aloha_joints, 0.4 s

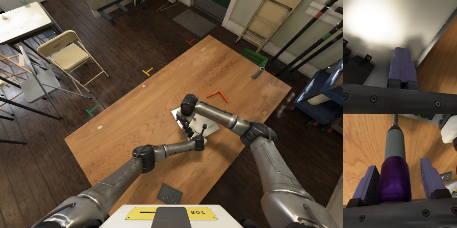R joints 47 26 -72 96 65 -91 98, 435 -74 201, -22 9 -97, -56 -82 5, 58. L joints 29 -11 -87 57 4 -51 54, 373 -212 28, 41 -29 -86, -58 -81 0, 0. Torso joints 519. Base. Head 0 69. Camera 217 0 883, 36 0 -93, 0 -100 0
[0.501, -0.199, -1.515, 0.989, 0.075, -0.895, 0.934, 0.00, 0.826, 0.448, -1.260, 1.668, 1.139, -1.593, 1.718, 0.62, 0.519, 0.000, 0.000, 0.000, 0.002, 1.200]

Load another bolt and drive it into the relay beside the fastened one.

[0.495, -0.201, -1.518, 0.976, 0.074, -0.887, 0.937, 0.00, 0.824, 0.448, -1.260, 1.672, 1.139, -1.593, 1.721, 0.62, 0.519, 0.000, 0.000, 0.000, 0.003, 1.200]
